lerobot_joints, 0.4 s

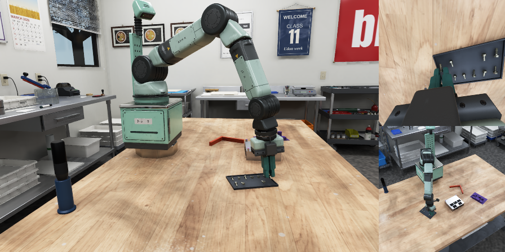R joints 23 60 -5 95 24 22 29, 482 -248 32, 12 3 -99, -96 -25 -12, 8. Camera 391 -1065 372, -21 95 -22, 98 21 -2
{"j1.pos": 22.7, "j2.pos": 60.1, "j3.pos": -4.9, "j4.pos": 94.6, "j5.pos": 24.0, "j6.pos": 22.0, "j7.pos": 28.7, "grip.pos": 9}

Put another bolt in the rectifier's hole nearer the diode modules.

{"j1.pos": 21.9, "j2.pos": 57.9, "j3.pos": -2.4, "j4.pos": 92.3, "j5.pos": 27.6, "j6.pos": 35.3, "j7.pos": 34.6, "grip.pos": 0}
